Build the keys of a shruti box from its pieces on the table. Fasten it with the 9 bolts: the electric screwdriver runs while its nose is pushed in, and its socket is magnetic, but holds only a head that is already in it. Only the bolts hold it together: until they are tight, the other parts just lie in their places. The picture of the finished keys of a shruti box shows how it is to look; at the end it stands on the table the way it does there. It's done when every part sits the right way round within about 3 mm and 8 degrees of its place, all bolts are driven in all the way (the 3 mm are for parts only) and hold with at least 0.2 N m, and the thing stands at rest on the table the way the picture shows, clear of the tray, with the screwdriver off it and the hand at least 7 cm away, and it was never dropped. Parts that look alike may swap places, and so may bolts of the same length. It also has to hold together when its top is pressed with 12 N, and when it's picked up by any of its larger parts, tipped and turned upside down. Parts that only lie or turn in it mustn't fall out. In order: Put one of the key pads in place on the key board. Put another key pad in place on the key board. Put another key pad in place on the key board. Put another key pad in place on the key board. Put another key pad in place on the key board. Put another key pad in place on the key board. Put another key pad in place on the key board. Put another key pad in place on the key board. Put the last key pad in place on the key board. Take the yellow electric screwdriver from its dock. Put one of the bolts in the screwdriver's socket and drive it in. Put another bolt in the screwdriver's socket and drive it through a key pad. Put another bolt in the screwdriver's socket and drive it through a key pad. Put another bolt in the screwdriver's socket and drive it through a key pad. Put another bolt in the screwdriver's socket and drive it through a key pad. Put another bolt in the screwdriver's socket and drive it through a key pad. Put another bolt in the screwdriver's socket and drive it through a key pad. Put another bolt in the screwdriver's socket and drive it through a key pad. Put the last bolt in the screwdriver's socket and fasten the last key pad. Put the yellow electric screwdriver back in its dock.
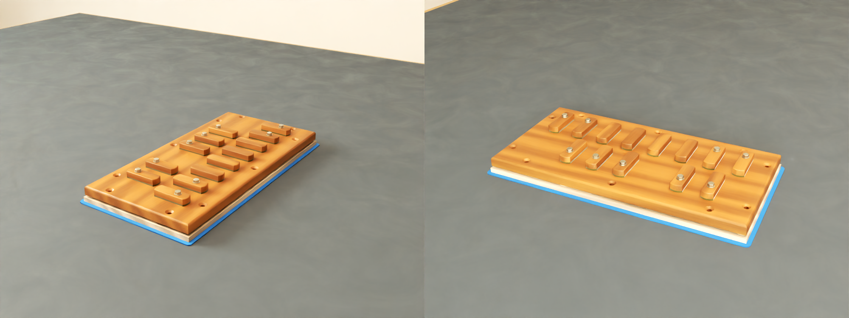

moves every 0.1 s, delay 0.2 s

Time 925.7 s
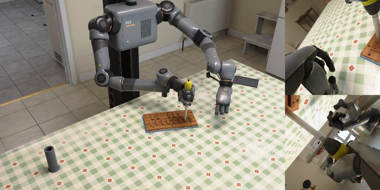C533 R548692530497502400600501497000t538558605i524537570m506536570r488533563e444703606 L592720544499600499523501597001t517467607i525441609m506456575r487460566e584668655

Ri498507486m503510488r502511491
Ri498507486m503510488r502511491
Ri498507486m503510488r502511491
Ri498507486m503510488r502511491
Ri498507486m503510488r502511491
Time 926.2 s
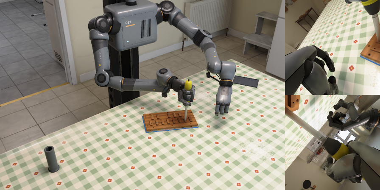C533 R548692530497502400600501497000t538558605i524537570m506536570r488533563e444703606 L592720544499600499523501597001t517467607i525441609m506456575r487460566e584668655

Ri498507486m503510488r502511491
Ri498507486m503510488r502511491
Ri498507486m503510488r502511491
R500504501i498507486m503510488r502511491 L502497502
R500501501i498507486m503510488r502511491 L506487509500501500500
R500496501i498507486m503510488r502511491 L511480519500502500500
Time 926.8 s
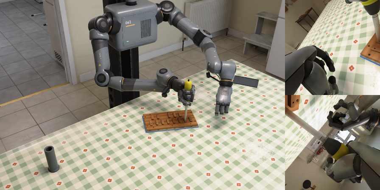C533 R548692530497502400600501497000t538558605i524537570m506536570r488533563e444703606 L592720545499600499523501597001t517467607i525441609m506456575r487460566e585668656

R500488501i498507486m503510488r502511491 L516483531500504500500
R499480501i498507486m503510488r502511491 L520490541500507501500
R499469501i498507486m503510488r502511491 L524494546500508501500
R499467502i498507486m503510488r502511491 L525496548500509500500
R501466502i498507486m503510488r502511491 L525499547501509500500e516495538
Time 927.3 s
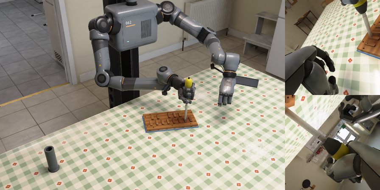C533 R548686530497502400600501497000t538558605i524537570m506536570r488533563e445702604 L600713559499600498530502595001t517467607i525441609m506456575r487460566e595668672

R502467502i498507486m503510488r502511491 L525500546501509501500
R502467502i498507486m503510488r502511491 L525500545501509501500
R503467504i498507486m503510488r502511491 L525499545500509501500
R505468508501499499500i498507486m503510488r502511491 L524499546500509500500
R507470511500498499500i498507486m503510488r502511491 L524500546500509500500
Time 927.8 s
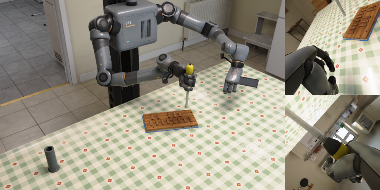C533 R549668531497502400600501497000t538558605i524537570m506536570r488533563e449698599 L613712583499600499545502589001t517467607i525441609m506456575r487460566e602666691

R509473514500498500500i498507486m503510488r502511491 L525501546501509501500
R511477515501498500500i498507486m503510488r502511491 L526501546501509501500
R513481517501497500500i498507486m503510488r502511491 L525502545501509500500i500501500
R514485518500497500500i498507486m503510488r502511490 L525502546501509500500e501489521
R515488519500497500500i498507486m503510488r502511490 L526501547500509500500
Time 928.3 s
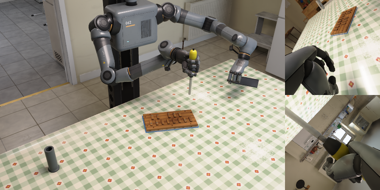C533 R554654537500502400600501500000t538558605i524537570m506536570r488533563e456694596 L626712607499600498559502581001t517467607i525441609m506456575r487460566e603662706

R515490519501497500500i498508486m503510488r502511491 L526499547500509500500
R515492520501496500500i498508486m503510488r502511491 L525500547501508501500
R514492519500496500500i498508486m503510488r502511491e509494498 L525502546501508501500t500499501
R513491518500497500500i498507486m503510488r502511491e506489492 L524509544501508500500
R513491518501497500500i498507486m503510488r502511491e506487490 L521519539500507500500t500499500
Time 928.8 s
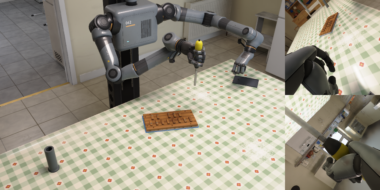C533 R562648548507501400600501507000t538558605i524537570m506536570r488533563e462691597 L640712632498600499571502570001t517467607i525442609m506456575r487460566e603657716

R514491519501497499500i498507486m503510488r502511491 L515533530500505500500
R515491520501497500500i498508486m503510488r502511491e511492499 L510541519
R515491520501496500500i498508486m503510488r502511491e510488494 L506539511501501500500
R514490519501496500500i498508486m503510488r502511491e509486492 L504529506
R513490517501497500500i498507486m503510488r502511491e510487494 L501514502
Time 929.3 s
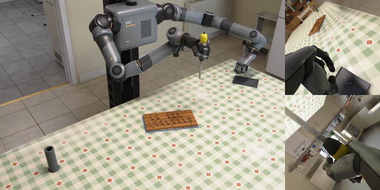C533 R570644558513501401599501513000t538558605i524537570m506536570r488533563e467685593 L649727648498600498577503564000t517465607i525442609m506456575r487460566e602663715

R511491515501498500500i498507486m503510488r502511491e509487495
R507496510500498500500i498508486m503510488r502511491
R502498503i498508486m503510488r502511490
Ri498508486m503510488r502511490
R499499499501500500500i498508486m503510488r502511491
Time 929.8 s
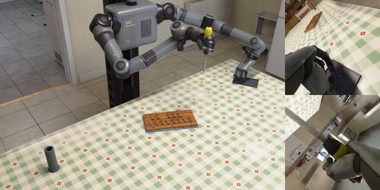C533 R576640565517501401599501517000t538558605i524537570m506536570r488533563e470680591 L650733649498600499577502563000t517465607i525442609m506456575r487460566e601664713

Ri498508486m503510488r502511491
Ri498508486m503510488r502511491
Ri498508486m503510488r502511491
Ri498508486m503510488r502511491
Ri498508486m503510488r502511491
Ri498508486m503510488r502511491
Ri498508486m503510488r502511491
Ri498508486m503510488r502511491
Ri498508486m503510488r502511491
Ri498508486m503510488r502511491
Ri498508486m503510488r502511491
Ri498508486m503510488r502511490
Ri498508486m503510488r502511490
Ri498508486m503510488r502511491
Ri498508486m503510488r502511491
Ri498508486m503510488r502511491
Ri498508486m503510488r502511491
Ri498508486m503510488r502511491
Ri498508486m503510488r502511491
Ri498508486m503510488r502511491
Ri498508486m503510488r502511491
Ri498508486m503510488r502511491
Ri498508486m503510488r502511491
Ri498508486m503510488r502511491
Ri498508486m503510488r502511491
Ri498508486m503510488r502511490
Ri498508486m503510488r502511490
Ri498508486m503510488r502511491
Ri498508486m503510488r502511491
Ri498508486m503510488r502511491
Ri498508486m503510488r502511491
Ri498508486m503510488r502511491
Ri498508486m503510488r502511491
Ri498508486m503510488r502511491
Ri498508486m503510488r502511491
Ri498508486m503510488r502511491
Ri498508486m503510488r502511491
Ri498508486m503510488r502511491 L500501501
Ri498508486m503510487r502511491 L499503501
Ri498508486m503510487r502511490 L498504501
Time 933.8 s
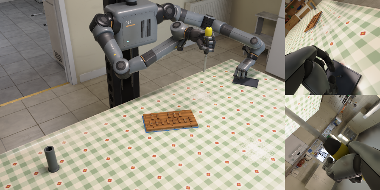C533 R576640565517501402598501517000t538558605i524537570m506536570r488533563e470680591 L650733649498600499577502563000t517465607i525442609m506456575r487460566e601664713

Ri498508486m503510488r502511490 L498504501
Ri498508486m503510488r502511491 L498505501
Ri498508486m503510488r502511491 L499505501
Ri498508486m503510488r502511491 L499505501
Ri498508486m503510488r502511491 L500505500
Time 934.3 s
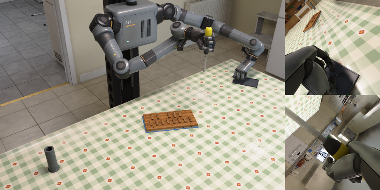C533 R576640565517501402598501517000t538558605i524537570m506536570r488533563e470680591 L649736649498600499577502563000t517465607i525442609m506456575r487460566e601665713

Ri498508486m503510488r502511491 L500505500
Ri498508486m503510488r502511491 L500504500
Ri498508486m503510488r502511491 L500499501
Ri498508486m503510488r502511491 L500499501
Ri498508486m503510488r502511491 L500500500t500500501
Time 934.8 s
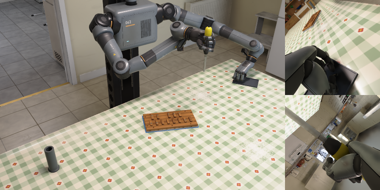C533 R576640565517501402598501517000t538558605i524537570m506536570r488533563e470680591 L649737649498600499577502563000t517465607i525442609m506456575r487460566e601666713

Ri498508486m503510488r502511491
Ri498508486m503510488r502511491
Ri498508486m503510488r502511491
Ri498508486m503510488r502511491
Ri498508486m503510488r502511491
Ri498508486m503510488r502511491
Ri498508486m503510488r502511491 Lt500501500
Ri498508486m503510488r502511491
Ri498508486m503510488r502511491
Ri498508486m503510488r502511491
Ri498508486m503510488r502511491
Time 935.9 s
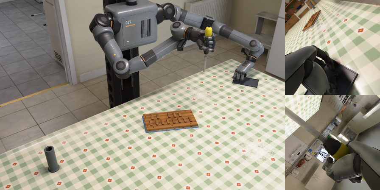C533 R576640565517501402598501517000t538558605i524537570m506536570r488533563e470680591 L649737649498600499577502563000t517466607i525442609m506456575r487460566e601666713

Ri498508486m503510488r502511491
Ri498508486m503510488r502511491
Ri498508486m503510488r502511491
Ri498508486m503510488r502511491
Ri498508486m503510488r502511491 L500502500
Ri498508486m503510488r502511490 L500503500
Ri498508486m503510488r502511490 Lt501497499i500503499m500500499
Ri498508486m503510488r502511491 Lt501494498i500505497m500500497r500500497
Ri498508487m503510488r502511491 Lt501492497i499507496
Ri498508487m503510488r502511491 Li500505498m500500497r500500497
Ri498508486m503510488r502511491 Lt500496499m500500497r500500497
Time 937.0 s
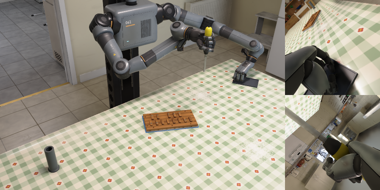C533 R576640565517501402598501517000t538558605i524537570m506536570r488533563e470680591 L649738649498600499577502563000t518461605i525446606m506456572r487459564e601666713

Ri498508486m503510488r502511491 Li500504499m500500497r500500497
Ri498508486m503510488r502511491 Lm500500497
Ri498508486m503510488r502511491 Lt501500501i500501500m500500497r500500497
Ri498508486m503510488r502511491 Lr500499498
Ri498508486m503510488r502511491 Lm500500499r500499499
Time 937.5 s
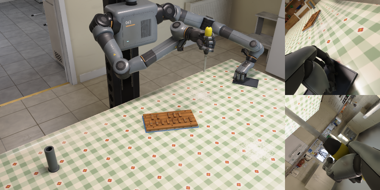C533 R576640565517501402598501517000t538558605i524537570m506536570r488533563e470680591 L649738649498600499577502563000t517460605i525447607m506456568r487459560e601666713

Ri498508486m503510488r502511491 L500499500m500500501r500499501
Ri498508486m503510488r502511491 L500497501i500502500
Ri498508486m503510488r502511491 L500495501
Ri498508486m503510488r502511491 L499493500t500499500
Ri498508486m503510488r502511491 L499491500t500498500i500502499r500501501
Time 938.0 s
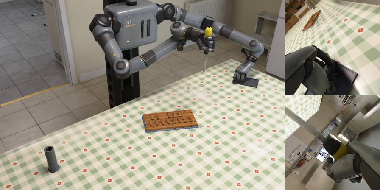C533 R576640565517501402598501517000t538558605i524537570m506536570r488533563e470680591 L649737649498600499577502563000t518460606i524447608m506456568r487458560e601666713

Ri498508486m503510488r502511491 L499489500
Ri498508486m503510488r502511491 L500489500
Ri498508486m503510488r502511491 L500490500i500503498
Ri498508487m503510488r502511491 L500493500
Ri498508487m503510488r502511490 L499497501
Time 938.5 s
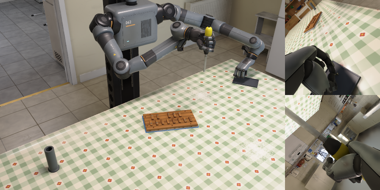C533 R576640565517501402598501517000t538558605i524537570m506536570r488533563e470680591 L649732649498600499577502563000t518460606i524447608m506456568r487459561e601664715

Ri498508486m503510488r502511490
Ri498508486m503510488r502511491
Ri498508486m503510488r502511491
Ri498508486m503510488r502511491
Ri498508486m503510488r502511491
Ri498508486m503510488r502511491
Ri498508486m503510488r502511491
Ri498508486m503510488r502511491
Ri498508486m503510488r502511491
Ri498508486m503510488r502511491
Ri498508486m503510488r502511491
Ri498508486m503510488r502511491
Ri498508486m503510488r502511491
Ri498508486m503510488r502511491
Ri498508486m503510488r502511490
Ri498508486m503510488r502511490
Ri498508486m503510488r502511491
Ri498508487m503510488r502511491
Ri498508487m503510488r502511491
Ri498508486m503510488r502511491
Ri498508486m503510488r502511491
Ri498508486m503510488r502511491
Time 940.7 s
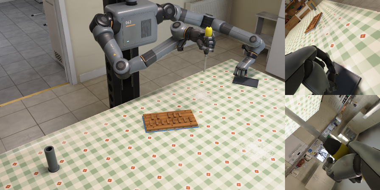C533 R576640565517501402598501517000t538558605i524537570m506536570r488533563e470680591 L649731649498600499577502563000t518460606i524448608m506456568r487459561e601663715

Ri498508486m503510488r502511491
Ri498508486m503510488r502511491 Li500504498
Ri498508486m503510488r502511491
Ri498508486m503510488r502511491
Ri498508486m503510488r502511491 Lt501498500
Ri498508486m503510488r502511491
Ri498508486m503510488r502511491
Ri498508486m503510488r502511490
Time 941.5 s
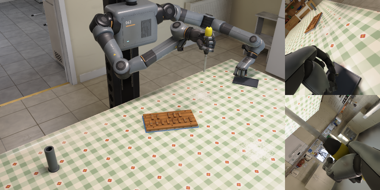C533 R576640565517501402598501517000t538558605i524537570m506536570r488533563e470680591 L649731649498600499577502563000t518460607i524448608m506456568r487459561e601663715

Ri498508486m503510488r502511490
Ri498508486m503510488r502511491
Ri498508486m503510488r502511491
Ri498508486m503510488r502511491
Ri498508486m503510488r502511491
Ri498508486m503510488r502511491
Ri498508486m503510488r502511491
Ri498508486m503510488r502511491
Ri498508486m503510488r502511491
Ri498508486m503510488r502511491
Ri498508486m503510488r502511491
Ri498508486m503510488r502511491
Ri498508486m503510488r502511491
Ri498508486m503510488r502511491
Ri498508486m503510488r502511491
Ri498508486m503510488r502511491
Ri498508486m503510488r502511490
Ri498508486m503510488r502511490
Ri498508486m503510488r502511491
Ri498508487m503510488r502511491
Ri498508487m503510488r502511491
Ri498508486m503510488r502511491
Ri498508486m503510488r502511491
Ri498508486m503510488r502511491
Ri498508486m503510488r502511491
Ri498508486m503510488r502511491
Ri498508486m503510488r502511491
Ri498508486m503510488r502511491
Ri498508486m503510488r502511491
Ri498508486m503510488r502511491
Ri498508486m503510488r502511491
Ri498508486m503510488r502511491
Ri498508486m503510488r502511490
Ri498508486m503510488r502511490
Ri498508486m503510488r502511491
Ri498508486m503510488r502511491
Ri498508486m503510488r502511491
Ri498508486m503510488r502511491
Ri498508486m503510488r502511491
Ri498508486m503510488r502511491
Ri498508486m503510488r502511491
Ri498508486m503510488r502511491
Ri498508486m503510488r502511491
Ri498508486m503510488r502511491
Ri498508486m503510488r502511491 L499498499
Ri498508486m503510488r502511491 L495489496
Ri498508486m503510488r502511491 L491476492
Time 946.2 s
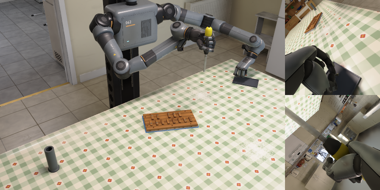C533 R576640565517501402598501517000t538558605i524537570m506536570r488533563e470680591 L649731649498600499577502563000t518460607i524448609m506456568r487459561e601663715

Ri498508486m503510488r502511491 L486466487501499500500
Ri498508486m503510488r502511490 L481461482503497501500
Ri498508486m503510488r502511490 L476463476508492502500
Ri498508486m503510488r502511491 L472468472513488503500e505485492
Ri498508487m503510488r502511491 L473478471517484505500
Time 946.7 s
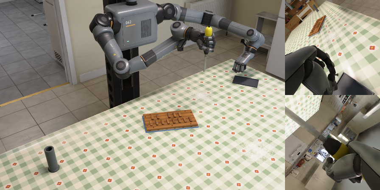C533 R576640565517501401599501517000t538558605i524537570m506536570r488533563e470680591 L642716643498600502575500566000t518460607i524448609m506456568r487459561e602657719

Ri498508487m503510488r502511491 L475487471520480508500
Ri498508486m503510488r502511491 L477496472520479510500
Ri498508486m503510488r502511491 L479500473520479511500
Ri498508486m503510488r502511491 L479501475519479512500
Ri498508486m503510488r502511491 L479500476518478513500
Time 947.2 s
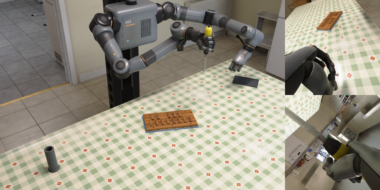C533 R576640565517501401599501517000t538558605i524537570m506536570r488533563e470680591 L628708629479592532551482584000t518460607i524448609m506456568r487459561e604657705

Ri498508486m503510488r502511491 L480500476516479515500
Ri498508486m503510488r502511491 L480501476515479516500
Ri498508486m503510488r502511491 L480502477514479517500
Ri498508486m503510488r502511491 L480502479513479518500
Ri498508486m503510488r502511491 L480502480511479520500
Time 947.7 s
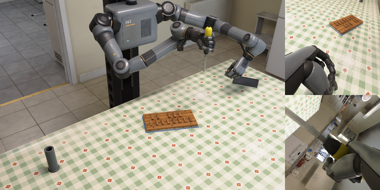C533 R576640565517501401599501517000t538558605i524537570m506536570r488533563e470680591 L615708617441568543524464590000t518460607i524448609m506456568r487459561e603661691

Ri498508486m503510488r502511491 L480502480509478521500
Ri498508486m503510488r502511491 L480502480508478521500
Ri498508486m503510488r502511491 L479502480506479521500e497514508
Ri498508486m503510488r502511490 L478502480504479522500
Ri498508486m503510488r502511490 L478503480502479522500
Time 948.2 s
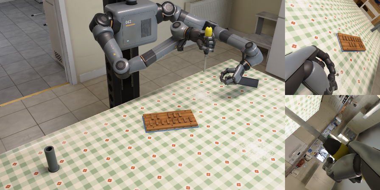C533 R576640565517501402598501517000t538558605i524537570m506536570r488533563e470680591 L602708606408532523505452587000t518460607i524448609m506456568r487459561e600668690

Ri498508486m503510488r502511491 L477503479500478523500
Ri498508486m503510488r502511491 L474503478499478523500
Ri498508486m503510488r502511491 L470504477498481520500
Ri498508486m503510488r502511491 L467505475497484517500e487522512
Ri498508486m503510488r502511491 L467505477497489511500
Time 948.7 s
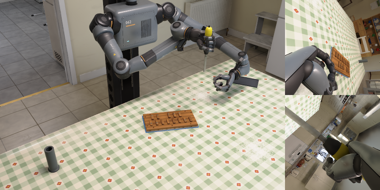C533 R576640565517501402598501517000t538558605i524537570m506536570r488533563e470680591 L588708593402490485492449586000t518460607i524448608m506456568r487459561e595680698

Ri498508486m503510488r502511491 L469505481499494505500
Ri498508486m503510488r502511491 L472504484
Ri498508486m503510488r502511491 L476505487500499500500
Ri498508486m503510488r502511491 L484503492
Ri498508486m503510488r502511491 L494501497
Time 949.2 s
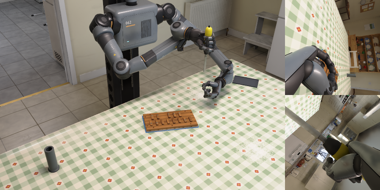C533 R576640565517501402598501517000t538558605i524537570m506536570r488533563e470681591 L572710581407476473488450586000t518460607i524448608m506456568r487459561e590687698

Ri498508486m503510488r502511491
Ri498508486m503510488r502511491
Ri498508486m503510488r502511491
Ri498508486m503510488r502511491
Ri498508486m503510488r502511491
Ri498508486m503510488r502511490
Ri498508486m503510488r502511490
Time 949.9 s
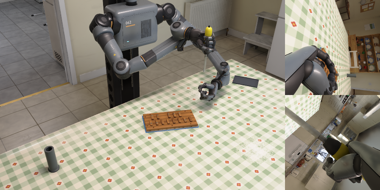C533 R576640565517501402598501517000t538558605i524537570m506536570r488533563e470681591 L569711580407476473488450585000t518460607i524448608m506456568r487459561e590687697

Ri498508486m503510488r502511491
Ri498508487m503510488r502511491
Ri498508487m503510488r502511491
Ri498508486m503510488r502511491
Ri498508486m503510488r502511491
Ri498508486m503510488r502511491
Ri498508486m503510488r502511491
Ri498508486m503510488r502511491
Ri498508486m503510488r502511491
Ri498508486m503510488r502511491
Ri498508486m503510488r502511491
Ri498508486m503510488r502511491
Ri498508486m503510488r502511491
Ri498508486m503510488r502511491
Ri498508486m503510488r502511491
Ri498508486m503510488r502511490
Ri498508486m503510488r502511490
Ri498508486m503510488r502511491
Ri498508487m503510488r502511491
Ri498508487m503510488r502511491
Ri498508486m503510488r502511491
Ri498508486m503510488r502511491
Ri498508486m503510488r502511491
Ri498508486m503510488r502511491
R499500500i498508486m503510488r502511491
R498509499502495498500i498508486m503510488r502511491
R497520497503490496500i498508486m503510488r502511491
R495527494504487496500i498508486m503510488r502511491
R495530493504485495500i498508486m503510488r502511491
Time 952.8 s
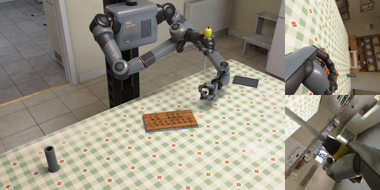C533 R576645565524502403597498524000t538558605i524537570m506536570r488533563e466684591 L569711580407476473488450586000t518460607i524448608m506456568r487459561e590687697

R495531493504484495500i498508486m503510488r502511491
R495530493504485495500i498508486m503510488r502511491
R496525494504489497500i498508486m503510488r502511491
R498519497503493498500i498508486m503510488r502511491
R499513499i498508486m503510488r502511490
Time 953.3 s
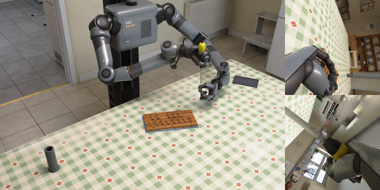C533 R574661561548505412587488547000t538558605i524537570m506536570r488533563e449692592 L569711580407476473488450585000t518460607i524448608m506456568r487459561e590687697

R499509500i498508486m503510488r502511490
R500504501i498508486m503510488r502511491
Ri498508487m503510488r502511491
Ri498508487m503510489r502511491
Ri498508486m503510488r502511491
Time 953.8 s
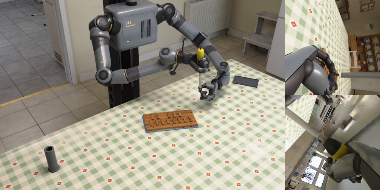C533 R574665561551505414586486550000t538558605i524537570m506536570r488533563e447694594 L569711580407476473488450585000t518460607i524448608m506456568r487459561e590687697

Ri498508486m503510488r502511491
Ri498508486m503510488r502511491
Ri498508486m503510488r502511491
Ri498508486m503510488r502511491
Ri498508486m503510488r502511490
Ri498508486m503510488r502511490
Ri498508486m503510488r502511490
Ri498508486m503510488r502511491
Ri498508486m503510488r502511491
Ri498508486m503510488r502511491
Ri498508486m503510488r502511491
Ri498508486m503510488r502511491
Ri498508486m503510488r502511491
R499499500i498508486m503510488r502511491
Ri498508486m503510488r502511491
R498500499i498508486m503510488r502511490
R498501499i498508486m503510488r502511490
Ri498508486m503510488r502511490
R500500500i498508486m503510488r502511491
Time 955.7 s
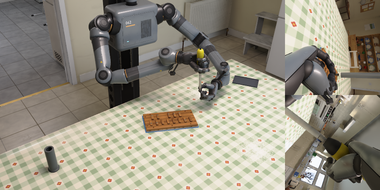C533 R574665561551505414586487550000t538558605i524537570m506536570r488533563e446694594 L569711580407476473488450585000t518460607i524448608m506456568r487459561e590687697

R500500501i498508486m503510488r502511491
R500500501i498508486m503510488r502511491 L500499500
Ri498508486m503510488r502511491
Ri498508486m503510488r502511491
Ri498508486m503510488r502511491
Ri498508486m503510488r502511491
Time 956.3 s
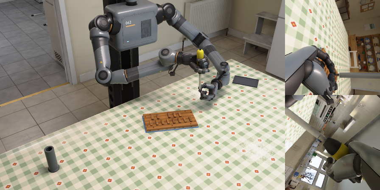C533 R574666561551505414586486550000t538558605i524537570m506536570r488533563e446694595 L569710580407476473488450585000t518460607i524448608m506456568r487459561e590687697

Ri498508486m503510488r502511490
Ri498508486m503510488r502511490
Ri498508486m503510488r502511490
Ri498508486m503510488r502511491
Ri498508486m503510488r502511491
Ri498508486m503510488r502511491
Ri498508486m503510488r502511491
Ri498508486m503510487r502511491
Ri498508486m503510487r502511491
Ri498508486m503510487r502511491
R500500500i498508486m503510488r502511491
Ri498508486m503510488r502511491
R499501500i498508486m503510488r502511491
R499501500i498508486m503510488r502511491
R500501500i498508486m503510488r502511491
Ri498508486m503510488r502511491
R501500501i498508486m503510488r502511490
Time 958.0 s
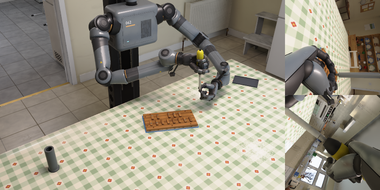C533 R574667560551505414586486550000t538558605i524537570m506536570r488533563e446695595 L569710580407476473488450585000t518460607i524448608m506456568r487459561e590687697

R501500501i498508486m503510488r502511490 L499499501
R501500501i498508486m503510488r502511491
R501500502i498508487m503510488r502511491
R502499502499500501500i498508487m503510488r502511491
R504499503498500503500i498508486m503510488r502511491
